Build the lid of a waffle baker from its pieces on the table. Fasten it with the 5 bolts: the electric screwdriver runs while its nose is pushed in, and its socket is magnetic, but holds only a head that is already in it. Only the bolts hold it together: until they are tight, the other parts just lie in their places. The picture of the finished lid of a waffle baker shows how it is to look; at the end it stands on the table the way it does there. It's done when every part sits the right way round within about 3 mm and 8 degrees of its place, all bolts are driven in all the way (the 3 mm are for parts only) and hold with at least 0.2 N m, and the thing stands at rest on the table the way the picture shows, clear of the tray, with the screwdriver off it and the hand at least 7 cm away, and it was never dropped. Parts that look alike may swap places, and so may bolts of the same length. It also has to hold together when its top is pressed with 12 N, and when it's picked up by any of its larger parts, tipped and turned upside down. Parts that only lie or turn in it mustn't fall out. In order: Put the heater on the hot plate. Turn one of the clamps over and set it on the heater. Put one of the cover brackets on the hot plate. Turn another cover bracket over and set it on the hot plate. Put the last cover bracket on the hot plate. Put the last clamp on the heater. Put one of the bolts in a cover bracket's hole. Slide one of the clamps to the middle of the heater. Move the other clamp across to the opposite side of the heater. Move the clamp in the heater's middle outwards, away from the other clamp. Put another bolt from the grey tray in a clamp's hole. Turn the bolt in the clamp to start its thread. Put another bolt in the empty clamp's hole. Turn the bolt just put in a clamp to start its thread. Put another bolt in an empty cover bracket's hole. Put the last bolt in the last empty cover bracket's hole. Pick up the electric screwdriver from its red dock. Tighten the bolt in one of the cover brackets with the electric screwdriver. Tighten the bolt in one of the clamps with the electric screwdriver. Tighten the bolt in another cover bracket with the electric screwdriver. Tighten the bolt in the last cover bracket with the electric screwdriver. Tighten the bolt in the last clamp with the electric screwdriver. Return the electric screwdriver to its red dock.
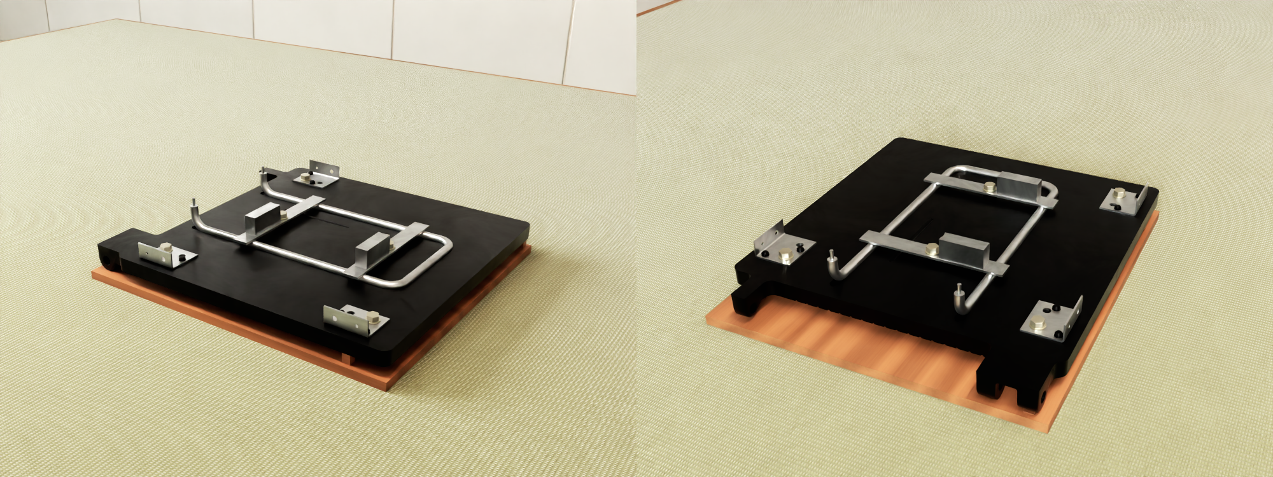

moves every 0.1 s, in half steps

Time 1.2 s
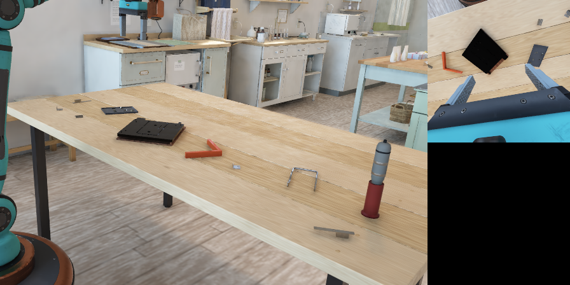C519 R430549669500600500426501567110

R499498498
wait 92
R506492493
R516482486500498500500
R537476471
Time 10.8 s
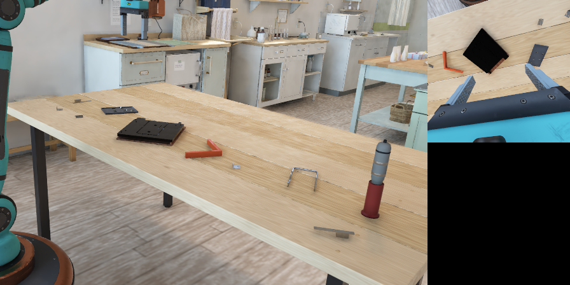C519 R431549668500600500426501567110

R564482452500496500500
R584500437500494500500
R594524431500492500500
R597540430500492500500
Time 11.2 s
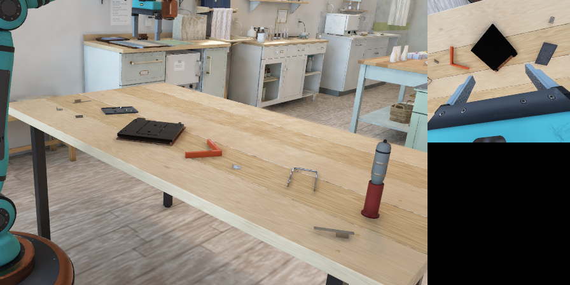C519 R446549658500600500423500564110

R597548430501494498500
R597550430501494498500
R594552431501494498500
R596554432498492499500
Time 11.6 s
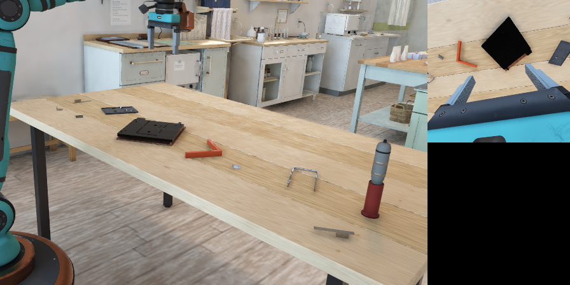C519 R463558646500600501421500561110

R598554432498492499500
R600554435499492498500
R598554434501494498500
R598556434501494498500
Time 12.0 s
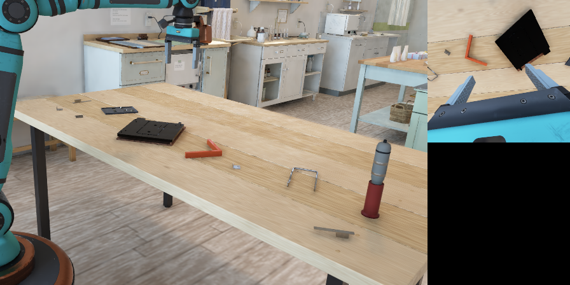C519 R481568634500600500418500557110

R596556434500494500500
R596554434499492498500
R594552433499492498500
R593552435499492498500
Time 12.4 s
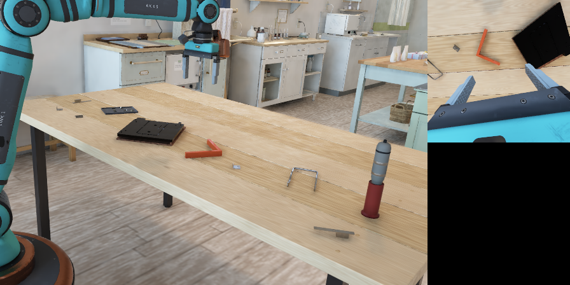C519 R498578622500600500415500553110

R593552437500494500500
R593554437500494500500
R595554435501494498500
R594554433499492498500
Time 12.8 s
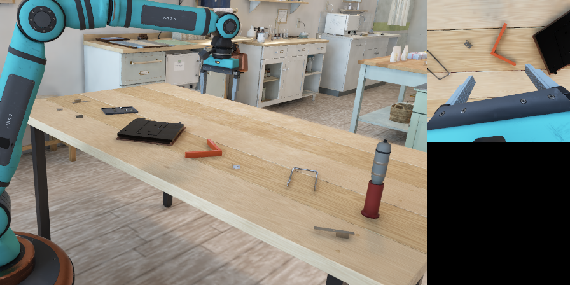C519 R515588611500600501413500550110

R594554433499492498500
R593554435498492499500
R595554435500494500500
R597554438500494500497
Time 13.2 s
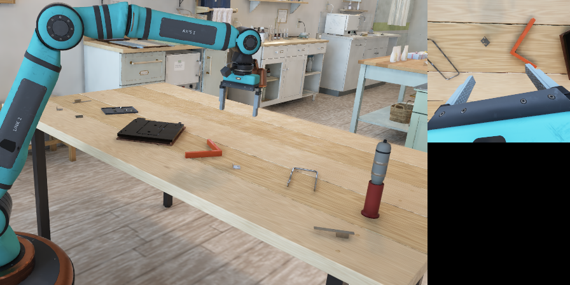C519 R532598600500600500411500546110

R597552436501494498500
R598550434499492498500
R596550434499492498500
R596550434498492499500
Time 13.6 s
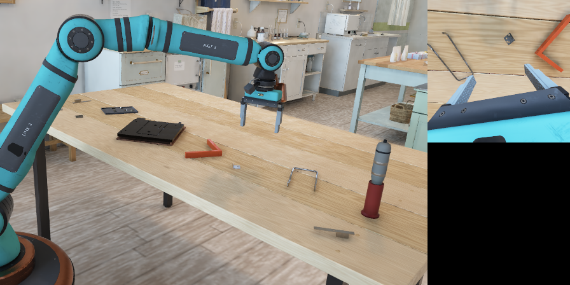C519 R550608588500600500409500542107

R596552434500494500500
R596552434501494498500
R594554433501494498500
R588552438499492498500
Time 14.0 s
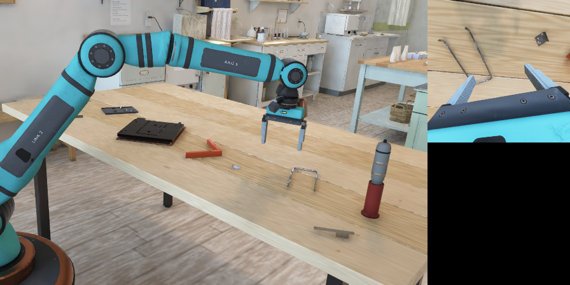C519 R567618576500600501408500538107

R582550444
R569546455498494499500
R552542463500496500500
R535538472
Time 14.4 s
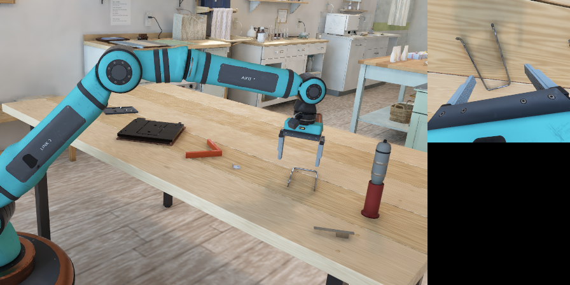C519 R579626568500600500406500535107

R522530481501498498500
R512520489
R504508495
hold
